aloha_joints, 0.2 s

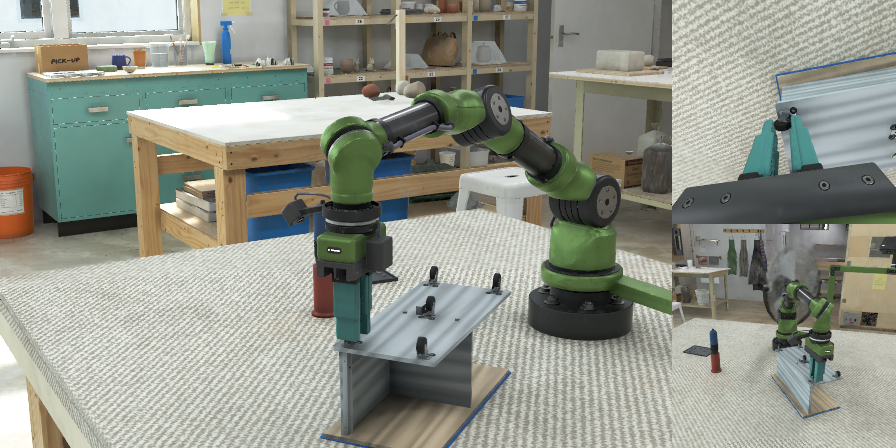R joints -10 55 25 44 -52 102 -130, 543 189 152, 0 0 -100, -82 -57 0, 19. Camera 1087 1149 540, -46 -85 -23, -88 48 -2
[-0.177, 0.958, 0.428, 0.762, -0.907, 1.781, -2.263, 0.20]

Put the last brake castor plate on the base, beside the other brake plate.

[-0.175, 0.952, 0.430, 0.777, -0.904, 1.769, -2.254, 0.14]
